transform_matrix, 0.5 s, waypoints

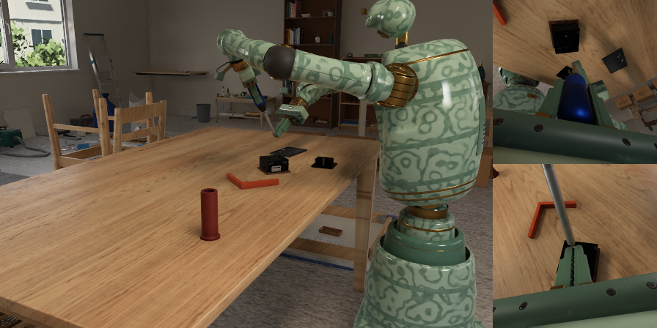R 517 55 133, 31 68 -66, 91 -42 -1, 2. L 557 142 267, -21 -47 -86, 53 -79 30, 34. Base. Camera -71 1533 427, 42 -87 -25, -90 -43 0
right matrix: 0.285 0.905 0.315 0.517 0.594 -0.425 0.683 0.055 0.752 -0.008 -0.659 0.133; gripper: 0.002
left matrix: 0.821 0.530 -0.213 0.557 0.390 -0.792 -0.470 0.142 -0.418 0.302 -0.857 0.267; gripper: 0.034
base: 0.000 0.000 0.000

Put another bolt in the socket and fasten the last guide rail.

right matrix: 0.273 0.909 0.315 0.518 0.588 -0.417 0.693 0.057 0.761 -0.004 -0.648 0.137; gripper: 0.000
left matrix: 0.820 0.530 -0.215 0.556 0.388 -0.791 -0.472 0.141 -0.421 0.304 -0.855 0.265; gripper: 0.000
